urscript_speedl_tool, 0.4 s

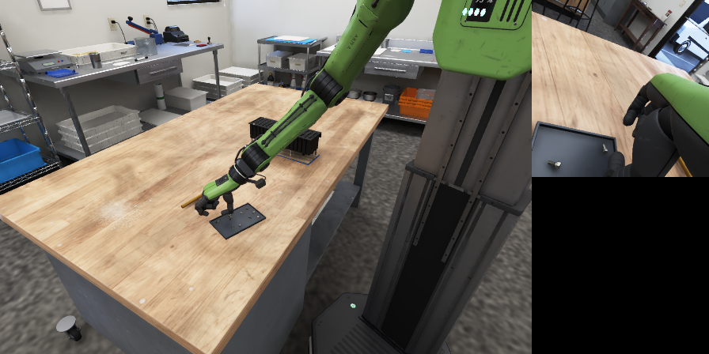R -158 582 691, -18 98 -5, -94 -18 -28, 22, tips 17 21 107, 17 72 108, 6 44 74, -10 40 66. Base. Camera 606, 0 54 84, 100 0 0

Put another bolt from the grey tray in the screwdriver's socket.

speedl(in_tool([-0.017, -0.053, -0.014, 0.10, -0.01, 0.03]), a=5)
rq_move(235)
set_thumb([0.001, 0.020, 0.000])
set_index([0.002, -0.021, 0.001])
set_middle([0.000, 0.000, 0.000])
set_ring([0.000, 0.000, 0.000])
set_base([0.000, 0.000, 0.000])
